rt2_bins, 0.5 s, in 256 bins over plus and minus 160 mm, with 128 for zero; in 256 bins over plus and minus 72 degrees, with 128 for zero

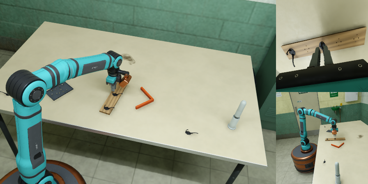R 694 7 66, 1 0 -100, 96 29 1, 12. Base. Camera -185 -755 1199, 59 39 -71, 59 -80 5

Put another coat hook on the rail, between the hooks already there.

0 131 99 140 128 128 127 228 128 128 128
